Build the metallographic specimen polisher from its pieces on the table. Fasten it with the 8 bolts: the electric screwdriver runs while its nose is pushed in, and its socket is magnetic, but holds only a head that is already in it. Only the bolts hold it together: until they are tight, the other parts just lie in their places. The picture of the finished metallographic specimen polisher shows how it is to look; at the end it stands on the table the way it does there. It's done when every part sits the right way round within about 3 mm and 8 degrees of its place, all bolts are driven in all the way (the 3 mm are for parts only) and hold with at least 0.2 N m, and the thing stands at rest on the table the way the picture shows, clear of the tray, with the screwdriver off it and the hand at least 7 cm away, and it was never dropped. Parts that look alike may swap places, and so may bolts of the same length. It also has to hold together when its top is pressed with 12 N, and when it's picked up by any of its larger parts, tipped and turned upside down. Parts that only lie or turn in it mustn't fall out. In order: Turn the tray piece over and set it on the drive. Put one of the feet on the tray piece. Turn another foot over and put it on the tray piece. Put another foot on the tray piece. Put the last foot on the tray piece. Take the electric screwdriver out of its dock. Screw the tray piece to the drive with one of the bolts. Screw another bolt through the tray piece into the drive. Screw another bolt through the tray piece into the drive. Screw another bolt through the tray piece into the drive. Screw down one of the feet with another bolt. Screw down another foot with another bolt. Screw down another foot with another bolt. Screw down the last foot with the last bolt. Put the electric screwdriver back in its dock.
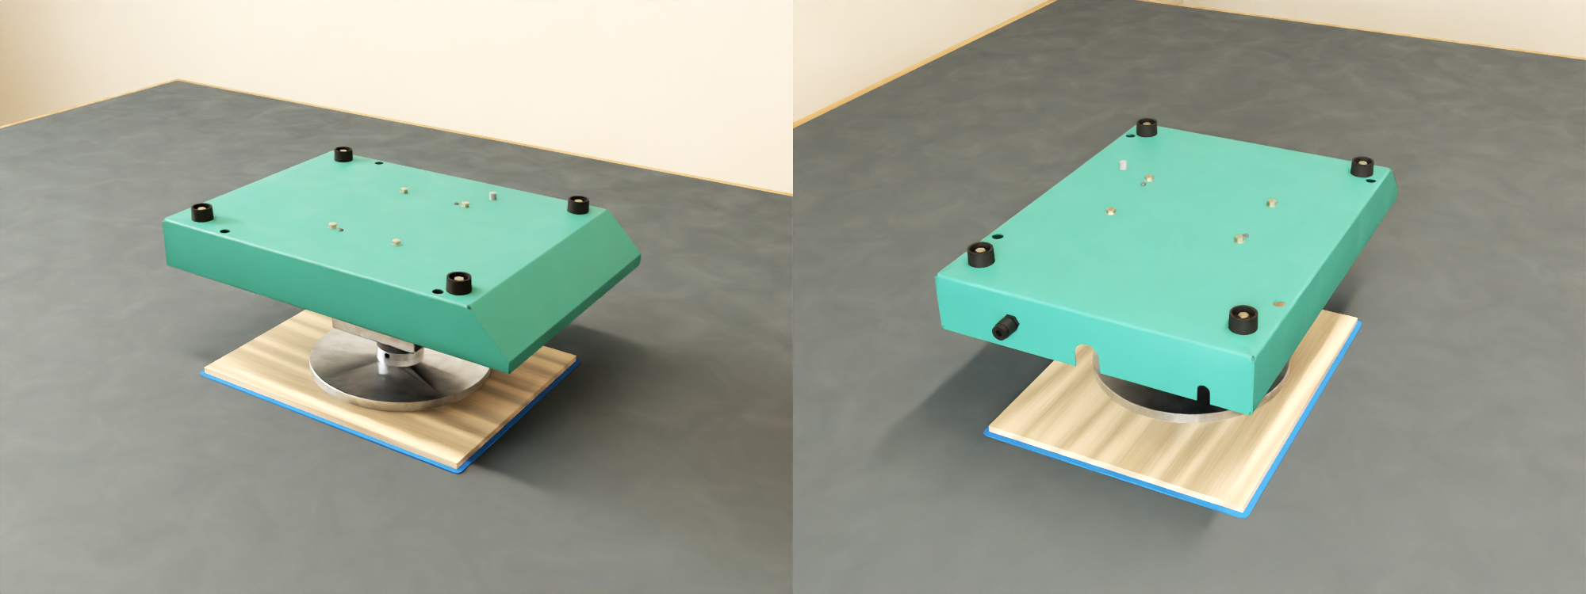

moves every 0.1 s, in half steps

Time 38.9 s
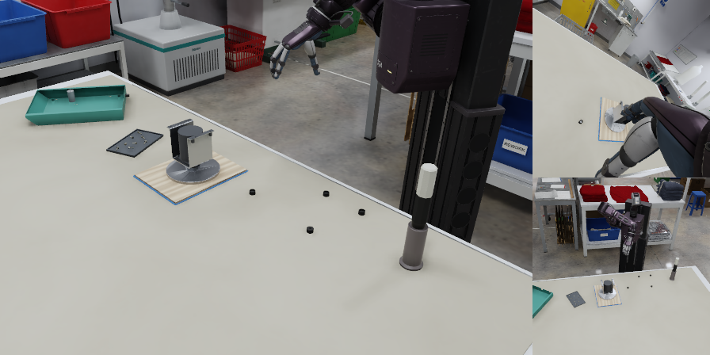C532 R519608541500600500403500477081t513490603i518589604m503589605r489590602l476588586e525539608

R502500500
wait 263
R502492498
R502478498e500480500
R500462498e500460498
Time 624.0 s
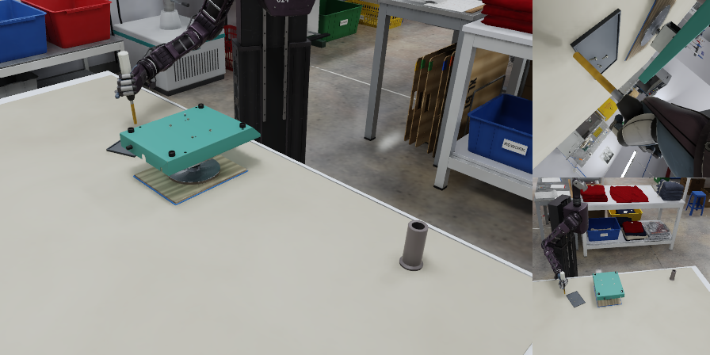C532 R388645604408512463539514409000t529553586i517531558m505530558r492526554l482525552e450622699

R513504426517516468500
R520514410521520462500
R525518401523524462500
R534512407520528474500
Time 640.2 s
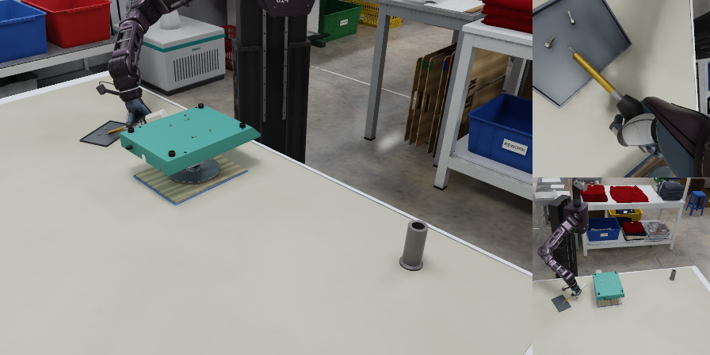C532 R409673579498568427544566561000t529553586i517531558m505530558r492526554l482525552e408599656

Ri500507490
hold
hold
hold
hold
hold
Rr499511490
hold
hold
hold
Ri501507490
Rm500509490
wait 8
Rm500510491
hold
hold
hold
hold
hold
R504498500494504505500r499510489
R504498496485510509500
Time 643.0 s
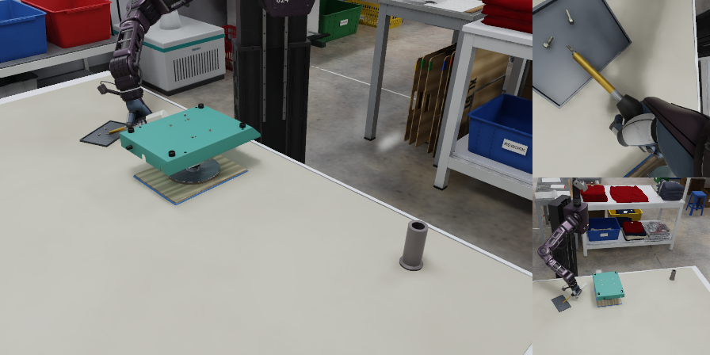C532 R409673579495566425544569558000t529553586i517531558m505530558r492526554l482525552e408600657

R504496496481512512500
R504498496483510510500
R504500498491506507500
R504502500
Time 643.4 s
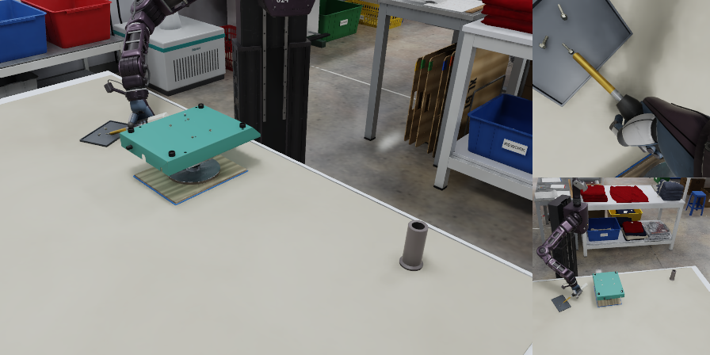C532 R409673578487557419542577548000t529553586i517531558m505530558r492526554l482525552e410602661

R504502500
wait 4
Rl500509487
hold
R502500500
R502500500500500498500
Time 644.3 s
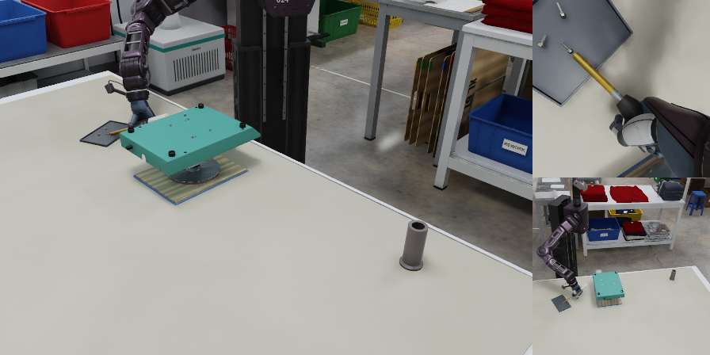C532 R409673578487557419542577548000t529553586i517531558m505530558r492526554l482525552e410602661

Ri501508490
Rm499510491
hold
hold
Rr498511490l499508487
hold
hold
hold
Rr499511490
Rm500510491
hold
Ri502508491l500509487
hold
hold
Rm500510491
Ri501508491
hold
hold
Rr499511490
hold
Rl500508486
hold
Ri500508490
hold
Rm501510490
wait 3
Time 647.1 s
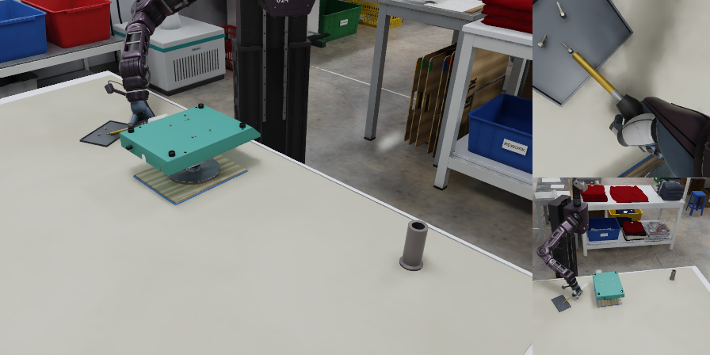C532 R409673578487558419542577548000t529553586i516531558m505530558r492526554l482525552e410602661

Rm500510491r499511489
Rl501509486
Rm499510491
Ri501508491
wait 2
R500498500494504501500l500508486
R498494498488506501500
R496494498486506503500
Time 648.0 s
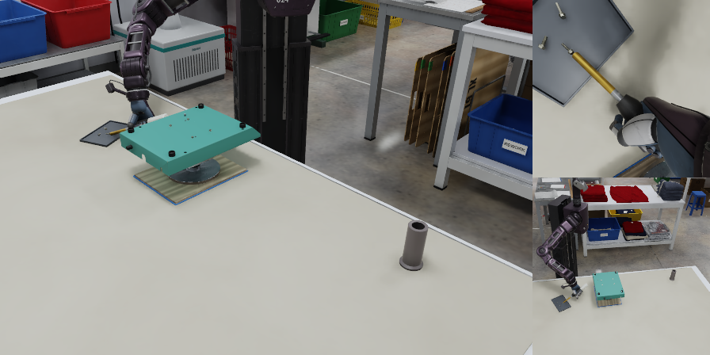C532 R408673578484554417543579544000t529553586i516531558m505530558r493526554l482525552e410603663

R496492498486506503500
R492494503490506501500l500508486
R486496505
R485498507498500498500
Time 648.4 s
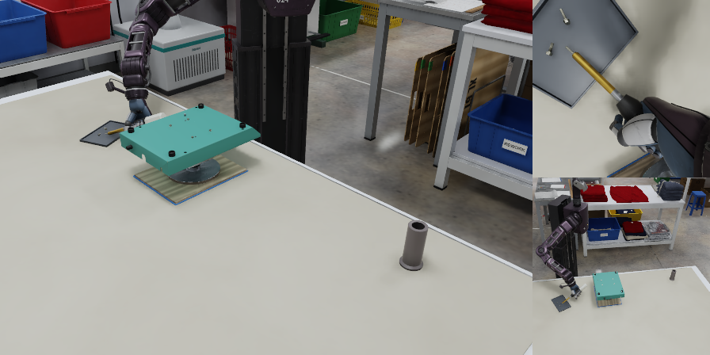C532 R405672578480548415543583537000t529553586i516531558m504530558r493526554l482525552e412604666

R485498507i502507490
R485500507
R486500505500500500500
R486500505
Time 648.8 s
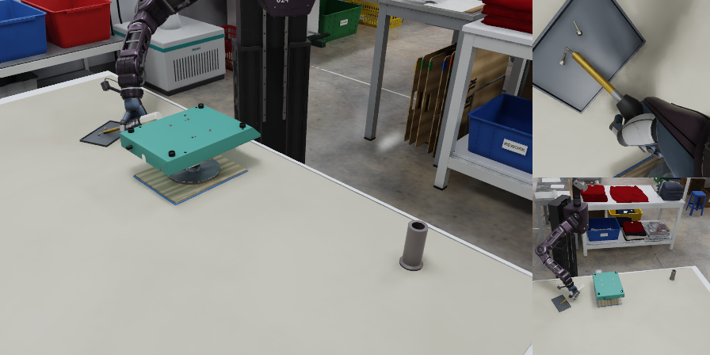C532 R402672580480548414542583537000t530553586i517531558m505530558r493526554l482525552e411603667

R486498505l499508486
R492498505i501508491
hold
hold
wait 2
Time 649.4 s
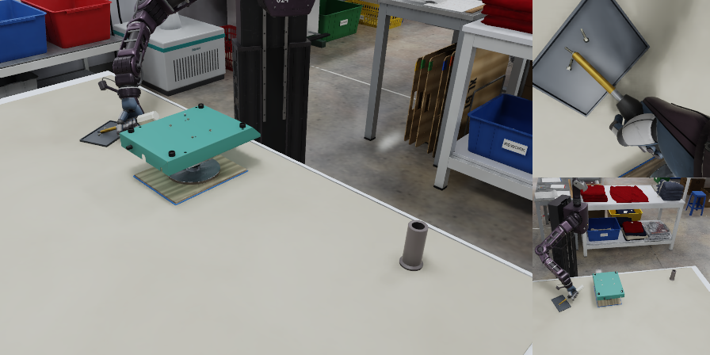C532 R400672581480548414542583537000t530553586i517531558m504530558r493526554l481525552e411603668

Ri500508491l500509486
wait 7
R502498502500498498500
R501498506500494498500i501508490l500509486
R495500509500494500500
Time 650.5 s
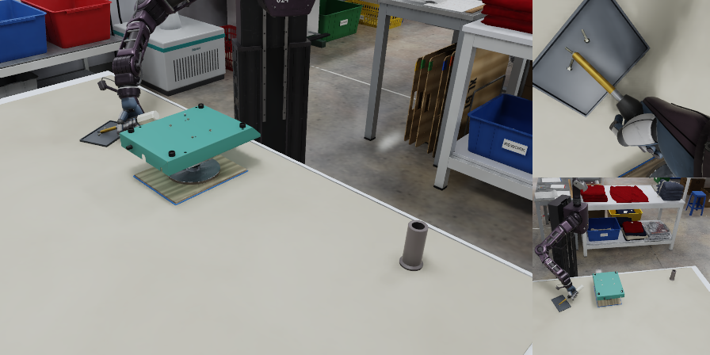C532 R400672581482548414542583537000t529553586i516531558m504530558r493526554l482525552e411602668

R488500505500500500500
R486498501r498511490
hold
hold
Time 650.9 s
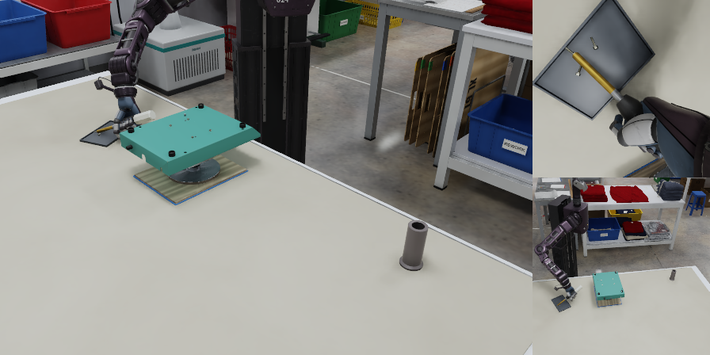C532 R397672582482548414541583537000t529553586i516531558m504530558r492526554l482525552e411602668

hold
Rr499511490
Ri502508491
Rm500510490
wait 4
Ri501508490
Rm500510491
hold
hold
R504500502500496500500
R504500504i500508490
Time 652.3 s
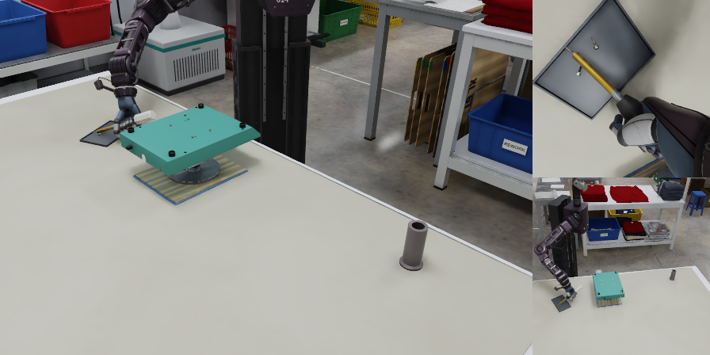C532 R397672582483548414540583538000t529553586i517531558m505530558r492526554l482525552e411602668

R502498504500496498500
R502498504
hold
hold
hold
hold
hold
Ri501508491r499511490
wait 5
R502498500
R504496500
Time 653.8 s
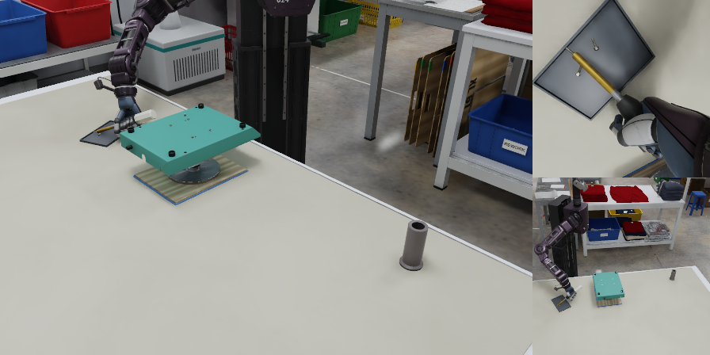C532 R397672583484548414540583538000t529553586i516531558m505530558r492526554l482525552e410601668

R508494497
R512492497i502507490
R510492497
hold
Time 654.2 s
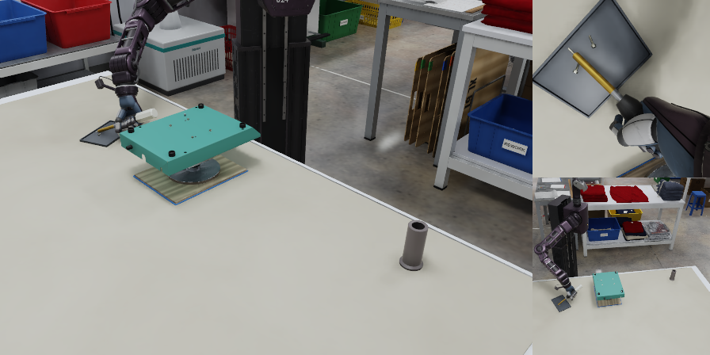C532 R398671582484547413541583538000t529553586i517531558m505530558r492526554l482525552e410601669

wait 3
Ri501508490
hold
Ri500508490
hold
Rr499510489
hold
hold
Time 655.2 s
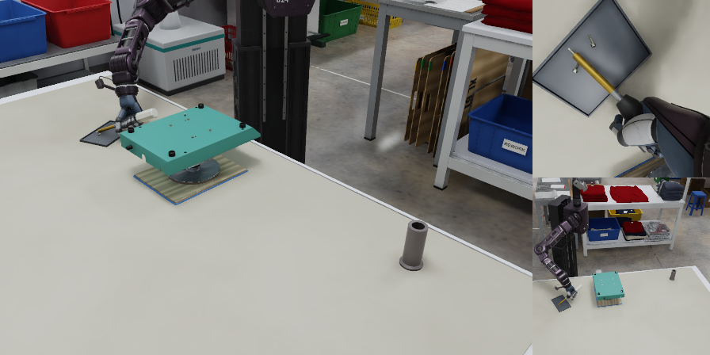C532 R399671582484547413541583538000t529553586i516531558m505530558r493526554l482525552e410601669

R502498500502500502500
hold
hold
hold
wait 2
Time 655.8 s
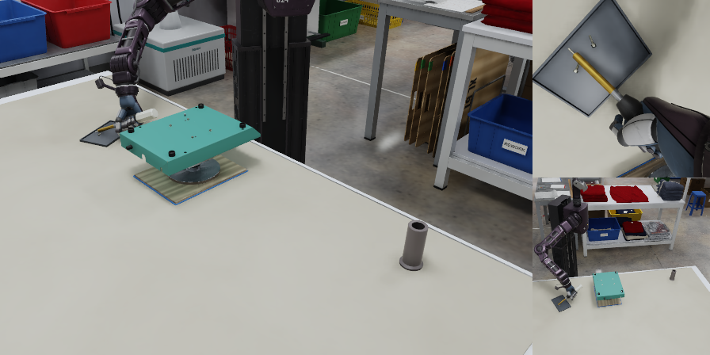C532 R398671582484548413540583538000t529553586i516531558m505530558r493526554l482525552e410601669

Rm499510491
Rr499511490l500508487
hold
hold
Ri501507490
hold
hold
Rm500510491
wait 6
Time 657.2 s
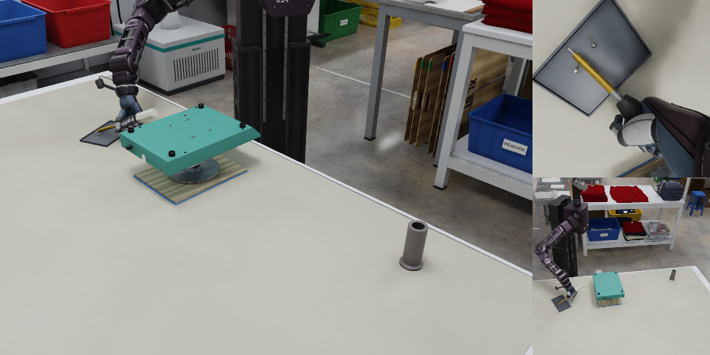C532 R398671582484548413540583538000t529553586i517531558m504530558r493526554l482525552e410601669

hold
Rm500510490
Rr498510489
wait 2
Rr499511490
hold
Ri502508491
hold
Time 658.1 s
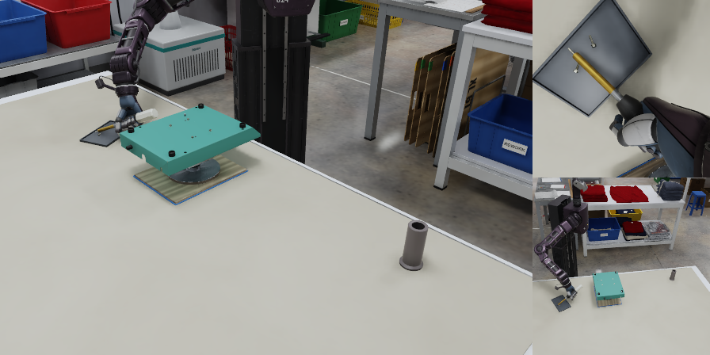C532 R398671582484548413540583538000t529553586i517531558m505530558r492526554l482525552e410601669

hold
hold
hold
Ri501507490
hold
hold
Ri500508490
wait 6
R504496500m501510491
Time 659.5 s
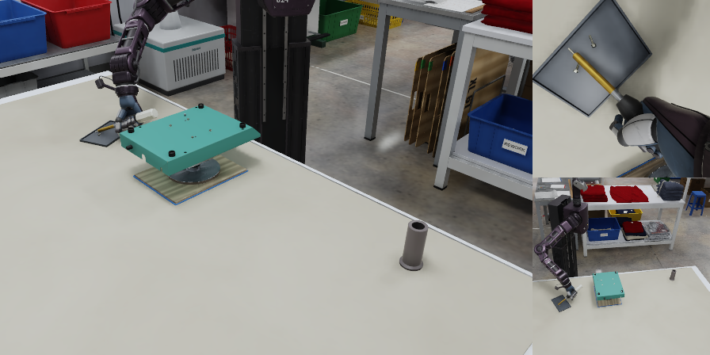C532 R398671582484548413540583538000t529553586i516531558m505530558r492526554l482525552e410601669

R504484500
R504468498m500510491
R511452485498504498500
R521440466492512499500
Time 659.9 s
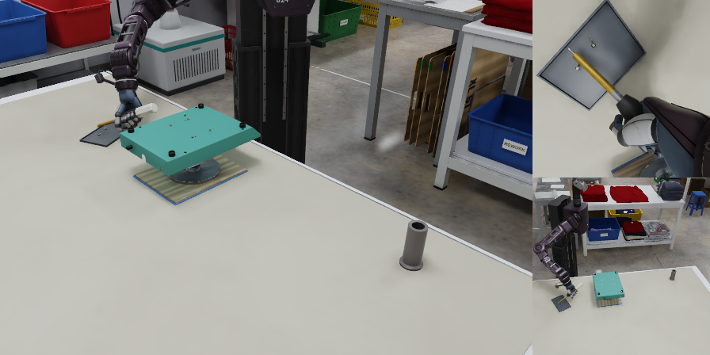C532 R399665581483547413541583537000t529553586i516531558m505530558r492526554l482525552e409599669

R530432451488516501500i501508490
R535428441486518501500
R536428436484520497500
R536428434480520496500
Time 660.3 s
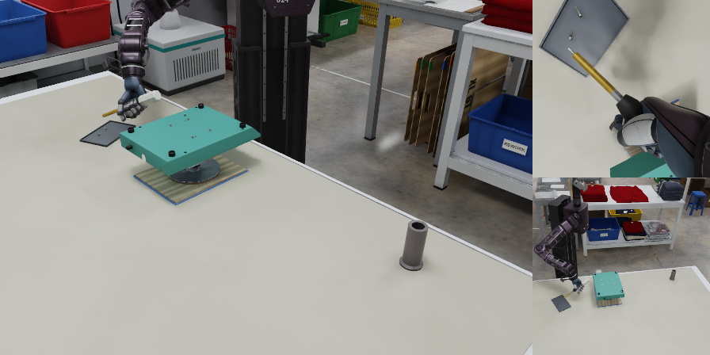C532 R404652571473539412544586525000t529553586i517531558m505530558r492526554l482525552e409600666

R534428435477518494500
R532428435477518490500
R530428435474516484500
R530426435470514479500
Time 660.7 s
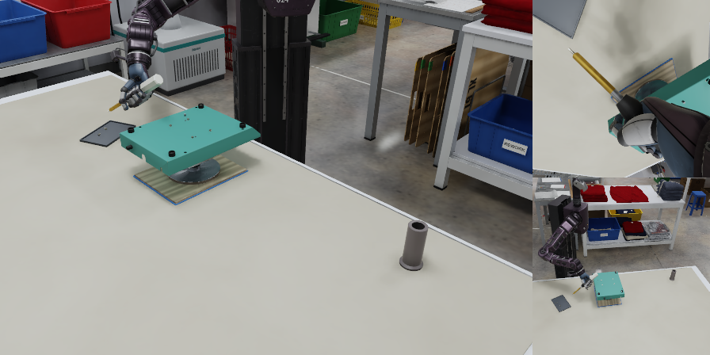C532 R410636556462526411551586504000t529553586i517531558m505530558r492526554l482525552e411605657

R526424435467512469500e511518463
R520422438466510461500
R513426443466508455500
R508434451465508451500i502507490
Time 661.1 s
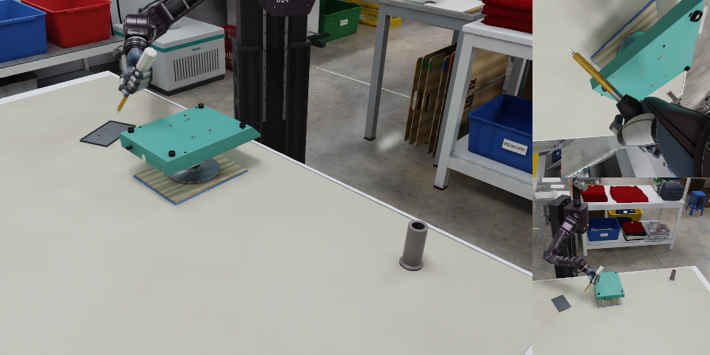C532 R415620543459514410570569479000t529553586i517531558m505530558r492526554l482525552e414610649

R502444460467508447500m499510491l499508487
R497452464471506446500e516518478
R493470470476504452500
R494490478480504460500
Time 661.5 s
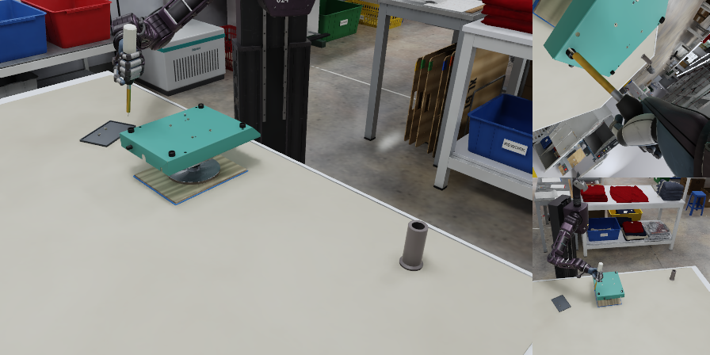C532 R414609533459509409589527462000t530553586i517531558m504530558r492526554l481525552e418614644

R499510488488502475500
R502520496495500490500i501508491
R502518502498500498500l500509487
hold
